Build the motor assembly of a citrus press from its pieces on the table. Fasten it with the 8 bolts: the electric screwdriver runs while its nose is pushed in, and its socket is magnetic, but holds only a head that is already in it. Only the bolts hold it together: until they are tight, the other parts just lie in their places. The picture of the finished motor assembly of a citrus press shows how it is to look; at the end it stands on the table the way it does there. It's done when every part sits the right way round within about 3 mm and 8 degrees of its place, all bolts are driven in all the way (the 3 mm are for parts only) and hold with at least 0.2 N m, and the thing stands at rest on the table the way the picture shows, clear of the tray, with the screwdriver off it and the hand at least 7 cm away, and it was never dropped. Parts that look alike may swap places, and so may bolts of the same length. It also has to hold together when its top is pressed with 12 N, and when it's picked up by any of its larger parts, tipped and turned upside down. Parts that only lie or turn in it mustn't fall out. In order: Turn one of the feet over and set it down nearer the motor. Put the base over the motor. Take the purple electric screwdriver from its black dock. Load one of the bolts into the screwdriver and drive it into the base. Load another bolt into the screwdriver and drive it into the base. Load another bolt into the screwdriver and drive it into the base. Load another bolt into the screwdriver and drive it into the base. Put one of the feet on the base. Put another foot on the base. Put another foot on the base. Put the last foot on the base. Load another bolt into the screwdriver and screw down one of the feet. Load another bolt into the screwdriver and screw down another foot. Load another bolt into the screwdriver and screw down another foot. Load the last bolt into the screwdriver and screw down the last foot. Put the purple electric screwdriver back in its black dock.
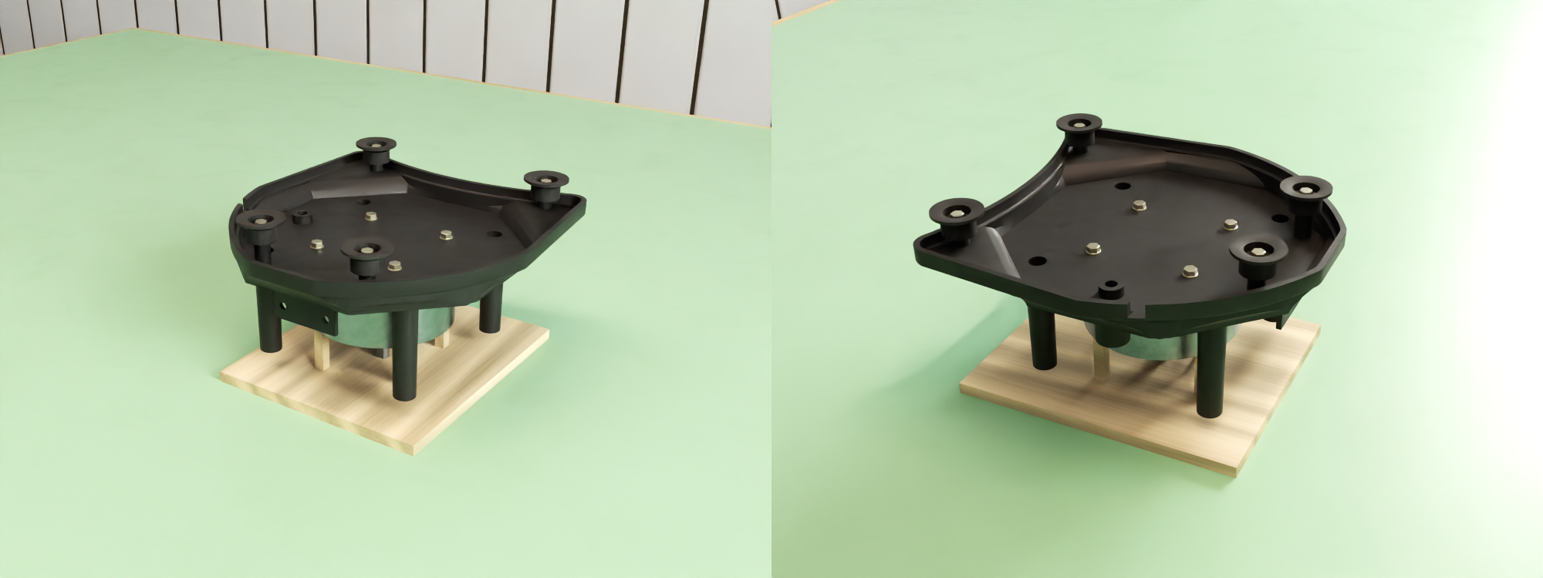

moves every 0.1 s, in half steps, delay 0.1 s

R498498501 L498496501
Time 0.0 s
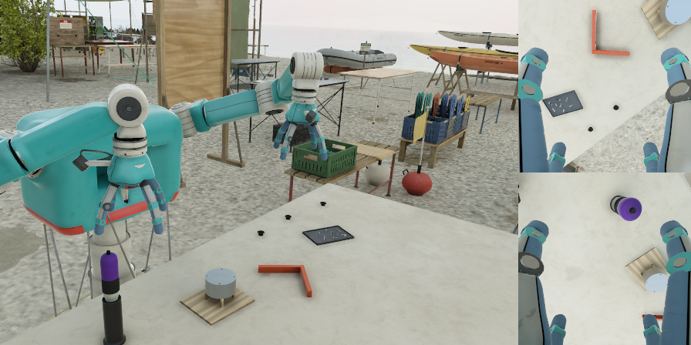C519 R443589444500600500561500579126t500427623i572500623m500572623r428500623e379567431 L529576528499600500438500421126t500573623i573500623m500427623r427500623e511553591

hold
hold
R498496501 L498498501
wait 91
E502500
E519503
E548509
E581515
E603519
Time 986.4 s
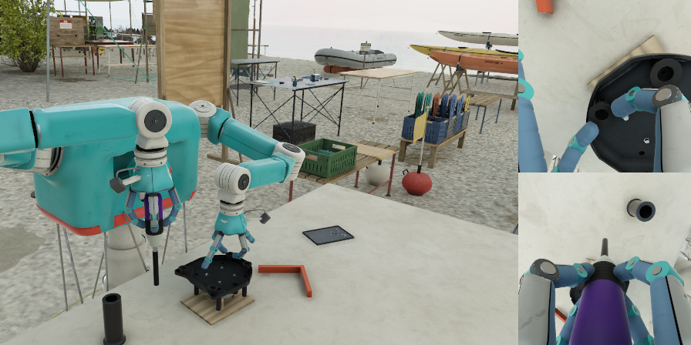C519 R451596453502600499474501597028t500478620i520500619m500519619r479500620e385547421 L486644508499600500579501438022t500518611i593500611m500482611r407500612e524596570

Ri466499475m496469478r536499473
Ri466499475m496469478r536499473
Ri466499474m496469478r536499473
Ri466499474m496469478r536499473
Ri466499474m496469478r536499473
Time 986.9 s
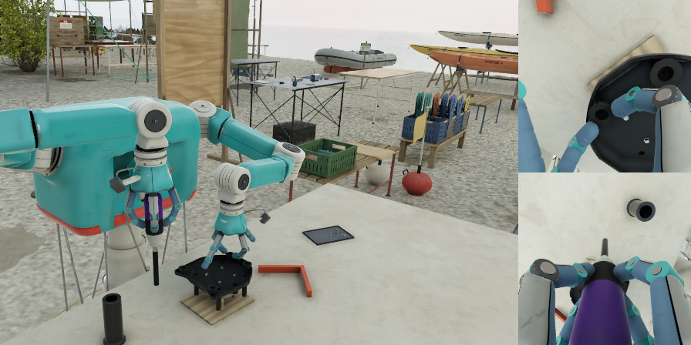C519 R451596453502600499474501597028t500478620i520500619m500519619r479500620e385547421 L486644508499600500579501438022t500518611i596500608m500482611r407500612e524596570

Ri466499475m496469478r536499473
Ri466499475m496469478r536499473
Ri466499474m496469478r536499473
Ri466499474m496469478r536499473
Ri466499474m496469478r536499473
Ri466499475m496469478r536499473
Ri466499475m496469478r536499473
Ri466499474m496469478r536499473
Ri466499474m496469478r536499473
Ri466499474m496469478r536499473
Ri466499475m496469478r536499473
Ri466499475m496469478r536499473
Ri466499474m496469478r536499473
Ri466499474m496469478r536499473
Ri466499474m496469478r536499473
Ri466499475m496469478r536499473
Ri466499475m496469478r536499473
Ri466499474m496469478r536499473
Ri466499474m496469478r536499473
Ri466499474m496469478r536499473
Ri466499474m496469478r536499473
Ri466499474m496469478r536499473
Ri466499475m496469478r536499473
Ri466499475m496469478r536499473
Ri466499474m496469478r536499473
Ri466499474m496469478r536499473
Ri466499474m496469478r536499473
Ri466499474m496469478r536499473
Ri466499474m496469478r536499473
Ri466499474m496469478r536499473
Ri466499474m496469478r536499473
Ri466499474m496469478r536499473
Ri466499474m496469478r536499473
Ri466499474m496469478r536499473
Ri466499474m496469478r536499473
Ri466499474m496469478r536499473
Ri466499474m496469478r536499473
Ri466499474m496469478r536499473
Ri466499474m496469478r536499473
Ri466499474m496469478r536499473
Ri466499474m496469478r536499473
Ri466499474m496469478r536499473
Ri466499475m496469478r536499473
Ri466499475m496469478r536499473
Ri466499474m496469478r536499473
Ri466499474m496469478r536499473
Ri466499474m496469478r536499473
Ri466499474m496469478r536499473
Ri466499474m496469478r536499473
Ri466499474m496469478r536499473
Ri466499474m496469478r536499473
Ri466499474m496469478r536499473
Ri466499474m496469478r536499473
Ri466499474m496469478r536499473
Ri466499474m496469478r536499473
Ri466499474m496469478r536499473
Ri466499474m496469478r536499473
Ri466499474m496469478r536499473
Ri466499474m496469478r536499473
Ri466499474m496469478r536499473
Ri466499474m496469478r536499473
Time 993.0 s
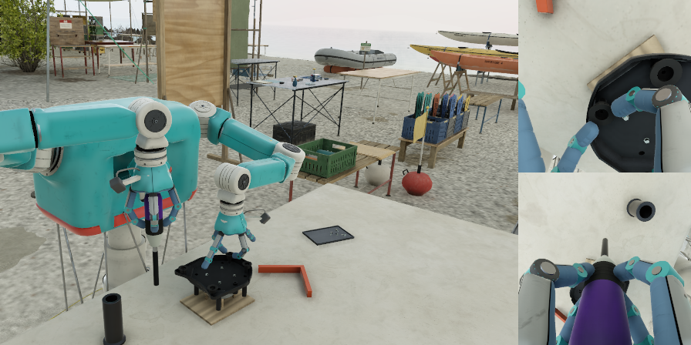C519 R451596453502600499474501597028t500478620i520500619m500519619r479500620e385547421 L486644508499600500579501438022t500518611i596500608m500482611r407500612e524596570

Ri466499474m496469478r536499473
Ri466499474m496469478r536499473
Ri466499475m496469478r536499473
Ri466499475m496469478r536499473
Ri466499474m496469478r536499473
Ri466499474m496469478r536499473
Ri466499474m496469478r536499473
Ri466499474m496469478r536499473
Ri466499474m496469478r536499473
Ri466499474m496469478r536499473
Ri466499474m496469478r536499473
Ri466499474m496469478r536499473
Ri466499474m496469478r536499473
Ri466499474m496469478r536499473
Ri466499474m496469478r536499473
Ri466499474m496469478r536499473
Ri466499474m496469478r536499473
Ri466499474m496469478r536499473
Ri466499474m496469478r536499473
Ri466499474m496469478r536499473
Ri466499474m496469478r536499473
Ri466499474m496469478r536499473
Ri466499474m496469478r536499473
Ri466499475m496469478r536499473
Ri466499475m496469478r536499473
Ri466499474m496469478r536499473
Ri466499474m496469478r536499473
Ri466499474m496469478r536499473
Ri466499474m496469478r536499473
Ri466499474m496469478r536499473
Ri466499474m496469478r536499473
Ri466499474m496469478r536499473
Ri466499474m496469478r536499472
Ri466499474m496469478r536499472
Ri466499474m496469478r536499473
Ri466499474m496469478r536499473
Ri466499474m496469478r536499473
Ri466499474m496469478r536499473
Ri466499474m496469478r536499472
Ri466499474m496469478r536499472
Ri466499474m496469478r536499473
Ri466499474m496469478r536499473
Ri466499474m496469478r536499473
Ri466499474m496469478r536499472
Ri466499474m496469478r536499472
Ri466499474m496469478r536499473
Ri466499474m496469478r536499473
Ri466499474m496469478r536499473
Ri466499474m496469478r536499472
Ri466499474m496469478r536499472
Ri466499474m496469478r536499473
Ri466499474m496469478r536499473
Ri466499474m496469478r536499473
Ri466499474m496469478r536499472
Ri466499474m496469478r536499472
Ri466499474m496469478r536499473
Ri466499474m496469478r536499473
Ri466499474m496469478r536499473
Ri466499474m496469478r536499472
Ri466499474m496469478r536499472
Ri466499474m496469478r536499473
Ri466499474m496469478r536499473
Ri466499474m496469478r536499473
Ri466499474m496469478r536499472
Ri466499474m496469478r536499472
Ri466499474m496469478r536499473
Ri466499474m496469478r536499473
Ri466499474m496469478r536499473
Ri466499474m496469478r536499472 Lt500501501m500499500
Ri466499474m496469478r536499472 Lt500505501m500495500
Ri466499474m496469478r536499473 Lt500505500
Ri466499474m496469478r536499473
Ri466499474m496469478r536499473
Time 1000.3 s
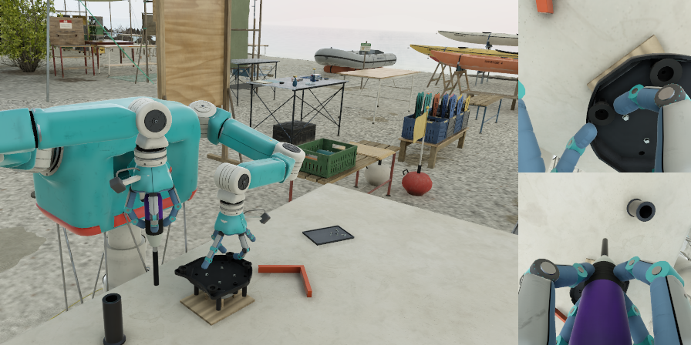C519 R451596453502600499474501597028t500478620i520500619m500519619r479500620e385547421 L486644508499600500579501438030t500522611i596500608m500478611r407500612e524596570

Ri466499474m496469478r536499472
Ri466499474m496469478r536499472
Ri466499474m496469478r536499473
Ri466499474m496469478r536499473
Ri466499474m496469478r536499473 L498488501
Ri466499474m496469478r536499472 L498476501
Ri466499474m496469478r536499472 L512466513499494498500
